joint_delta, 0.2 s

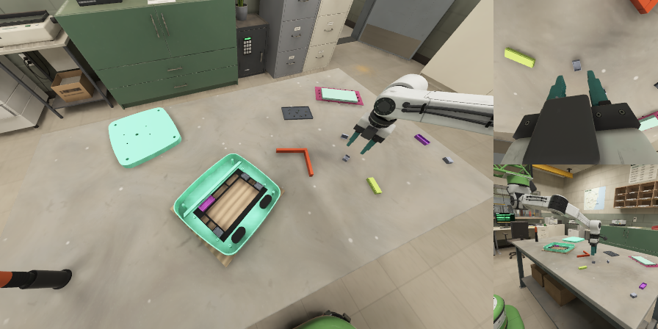R joints 80 86 -111 95 84 -69 -98, 755 -365 853, 1 0 -100, 90 43 1, 44. Torso joints 434. Base. Head -20 56. Camera 509 170 1343, 52 -19 -83, -34 -94 0

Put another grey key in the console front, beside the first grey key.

R500500500501499500501500 B498485500
